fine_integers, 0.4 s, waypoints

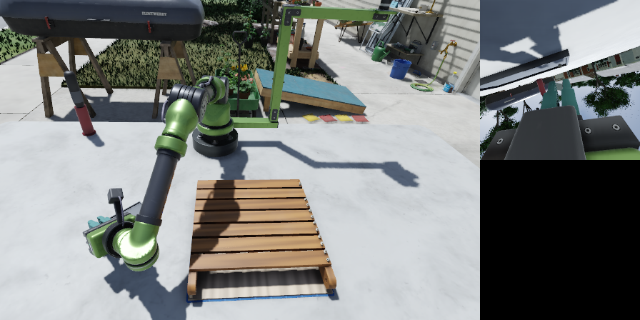R 414 -273 45, -62 -66 -42, 68 -72 14, 11. Camera 838 10 551, -80 8 -60, 7 100 5
41370,-27337,4491,21696,7517,-12947,1051

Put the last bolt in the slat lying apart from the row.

41303,-28551,3109,21600,7640,-12873,1051
